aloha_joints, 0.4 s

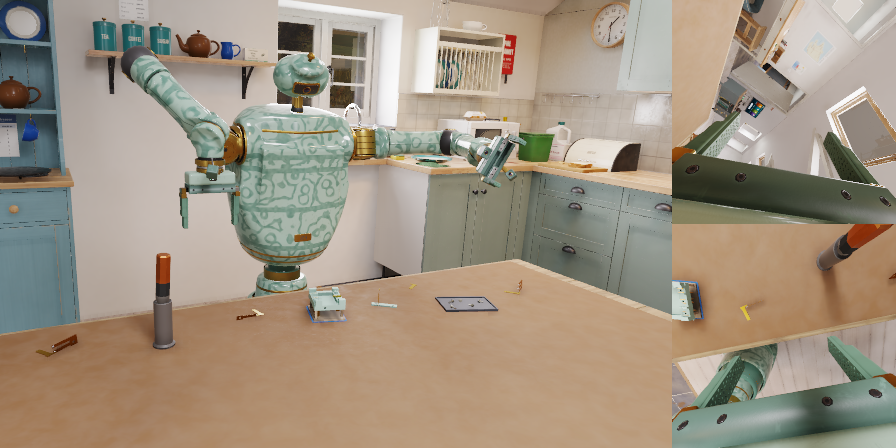R joints -1 134 -1 129 137 -64 50, 370 -357 242, 0 -1 -100, 0 -100 1, 110. L joints 111 75 -101 104 2 -3 28, 642 337 403, 90 -43 -2, 20 38 90, 110. Torso joints 280. Base. Camera 1618 -724 549, -84 49 -23, 49 87 4
[1.931, 1.316, -1.768, 1.809, 0.027, -0.045, 0.481, 1.00, -0.023, 2.339, -0.010, 2.244, 2.389, -1.113, 0.881, 1.00, 0.280, 0.000, 0.000, 0.000]

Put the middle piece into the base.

[1.829, 1.330, -1.686, 1.729, 0.586, -0.135, 0.985, 1.00, -0.024, 2.339, -0.009, 2.244, 2.390, -1.113, 0.881, 1.00, 0.280, 0.000, 0.000, 0.000]
